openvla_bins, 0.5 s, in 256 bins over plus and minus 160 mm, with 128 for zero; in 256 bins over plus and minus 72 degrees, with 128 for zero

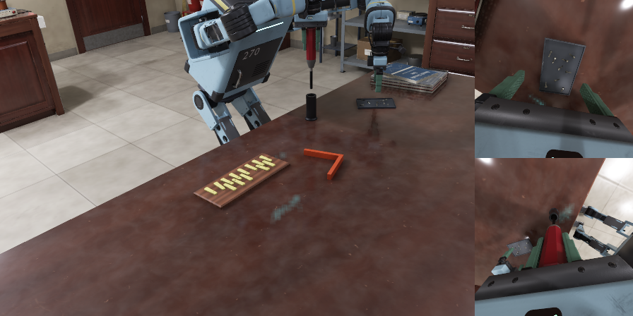R 267 -404 1611, 8 87 48, -97 -5 25, 34. L 564 -300 1793, 7 87 48, -21 49 -85, 110. Base. Camera 731, -8 -87 -48

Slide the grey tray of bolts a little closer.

128 128 128 128 128 128 1 127 147 128 127 123 125 255 128 128 128
